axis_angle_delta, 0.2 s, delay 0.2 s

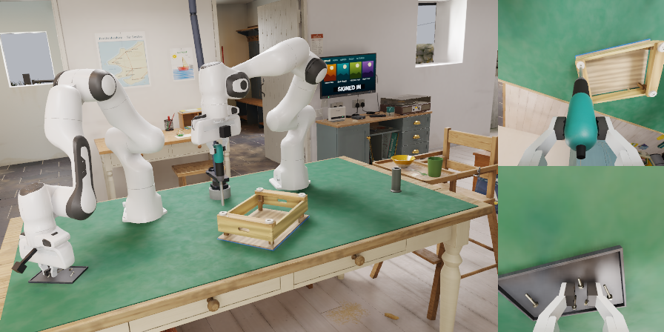R 405 -720 17, 0 0 -100, -75 -67 0, 14. L 432 -136 333, 0 0 -100, -40 92 0, 35. Camera 1746 -580 650, -89 37 -27, 40 91 -6

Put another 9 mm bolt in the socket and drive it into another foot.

right position: 0.2 -0.2 0.9; rotation: -0.13 -0.17 0.98 0.1; gripper: 1.0
left position: 0.0 0.0 0.1; gripper: 2.5
